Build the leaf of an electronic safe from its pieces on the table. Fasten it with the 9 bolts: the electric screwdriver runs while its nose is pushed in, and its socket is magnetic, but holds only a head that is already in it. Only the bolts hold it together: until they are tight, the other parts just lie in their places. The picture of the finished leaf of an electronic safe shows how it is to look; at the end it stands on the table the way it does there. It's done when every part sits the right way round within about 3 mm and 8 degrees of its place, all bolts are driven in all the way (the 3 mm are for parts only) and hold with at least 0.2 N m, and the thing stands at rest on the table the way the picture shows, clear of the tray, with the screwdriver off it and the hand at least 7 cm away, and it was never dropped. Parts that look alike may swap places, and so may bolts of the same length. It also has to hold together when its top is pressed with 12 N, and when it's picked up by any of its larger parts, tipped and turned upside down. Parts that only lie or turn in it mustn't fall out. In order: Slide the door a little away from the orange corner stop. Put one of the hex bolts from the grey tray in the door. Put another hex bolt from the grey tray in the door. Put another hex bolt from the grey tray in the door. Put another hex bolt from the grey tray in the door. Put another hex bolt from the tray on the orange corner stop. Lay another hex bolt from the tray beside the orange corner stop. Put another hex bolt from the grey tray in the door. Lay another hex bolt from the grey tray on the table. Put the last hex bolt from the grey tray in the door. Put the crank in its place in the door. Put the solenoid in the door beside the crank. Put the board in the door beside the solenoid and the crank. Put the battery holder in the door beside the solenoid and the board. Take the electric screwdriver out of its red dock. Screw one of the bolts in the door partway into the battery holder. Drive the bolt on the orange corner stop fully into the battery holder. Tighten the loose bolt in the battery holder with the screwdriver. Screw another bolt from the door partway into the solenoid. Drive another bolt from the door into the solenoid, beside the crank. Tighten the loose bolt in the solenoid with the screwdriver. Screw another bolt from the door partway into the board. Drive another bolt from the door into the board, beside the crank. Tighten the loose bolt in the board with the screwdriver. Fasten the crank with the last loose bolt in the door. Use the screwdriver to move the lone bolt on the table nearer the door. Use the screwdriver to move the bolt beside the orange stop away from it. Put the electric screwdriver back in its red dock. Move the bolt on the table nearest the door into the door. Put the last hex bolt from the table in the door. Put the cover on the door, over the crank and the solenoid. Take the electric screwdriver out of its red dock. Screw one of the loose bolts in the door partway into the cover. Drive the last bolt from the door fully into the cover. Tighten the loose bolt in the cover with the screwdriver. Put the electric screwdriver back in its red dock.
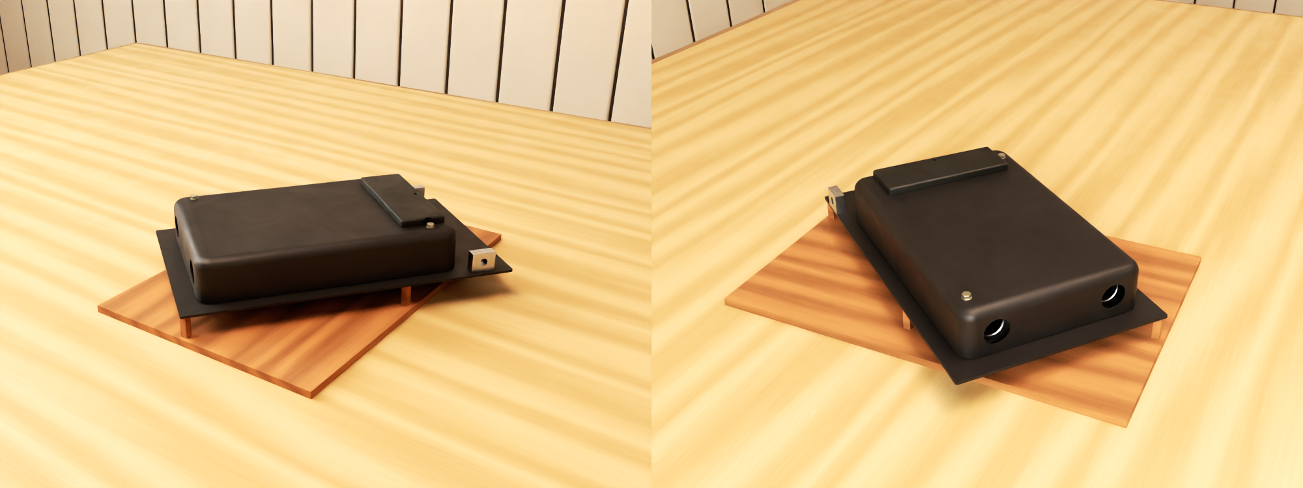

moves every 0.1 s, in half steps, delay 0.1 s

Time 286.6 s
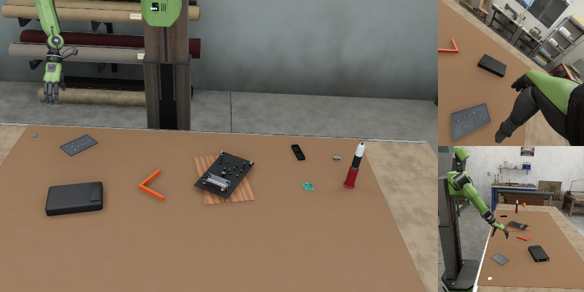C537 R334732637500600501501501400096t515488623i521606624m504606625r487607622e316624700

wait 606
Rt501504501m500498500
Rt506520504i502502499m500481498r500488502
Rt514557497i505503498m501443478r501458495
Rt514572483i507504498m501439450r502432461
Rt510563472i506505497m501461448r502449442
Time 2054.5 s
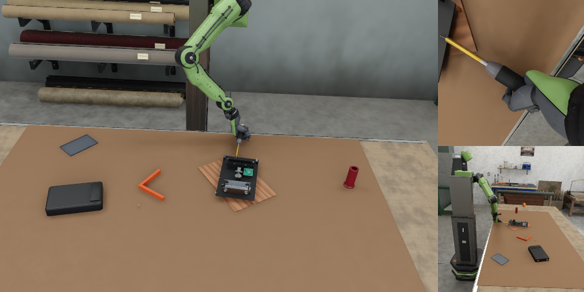C537 R551792658593531481471595514000t535564603i520538568m506537567r490535562e471695667

hold
hold
R500496500
hold
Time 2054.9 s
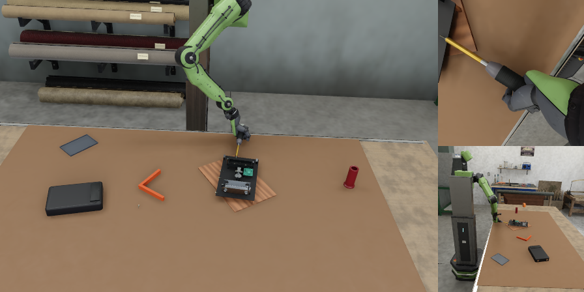C537 R551792658593531481471595514000t535564603i520538568m505537567r490535562e471695667

R500498498
hold
Ri500507489m501509491
hold
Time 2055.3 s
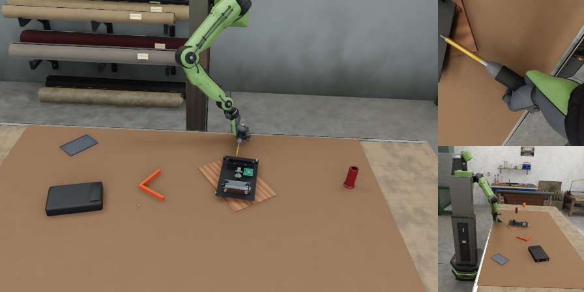C537 R552791658593531481471595514000t535564603i520538568m505537567r490535562e471695667

hold
hold
Ri501507490
hold
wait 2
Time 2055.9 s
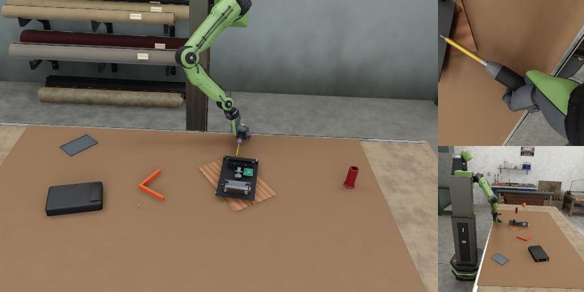C537 R552792658593531481471595514000t535564603i520537568m506537567r490534562e471695667

Rr500509490
Rm500510492
hold
Ri501507490
R496496499500498500500
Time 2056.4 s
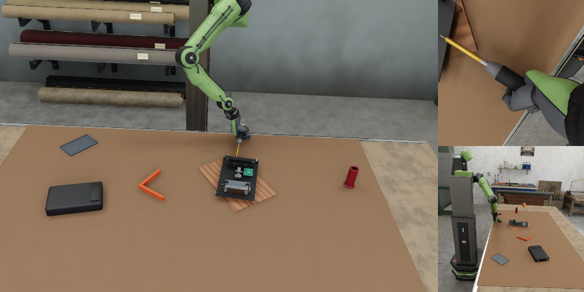C537 R552792658593531481471595514000t535564603i520538568m506537567r491534561e471695667

hold
R496496499
Rr499509492
hold
hold
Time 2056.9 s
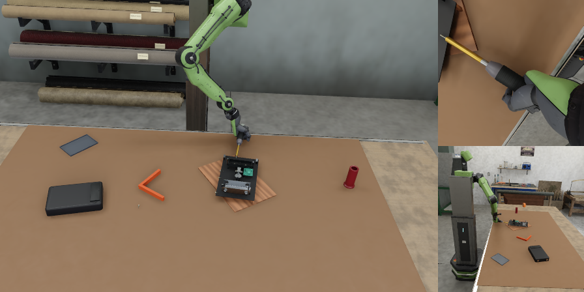C537 R552792658593531481471595514000t535564603i520537568m506537567r491534561e471695668

hold
Rm499509492
hold
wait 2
R494496497
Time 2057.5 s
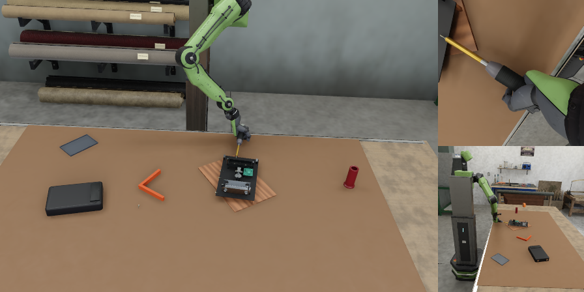C537 R552792658593531481471595514000t535564603i520538568m505537567r491534561e471695668

hold
R498496502m500509492r499509493
R498496504
R499496506
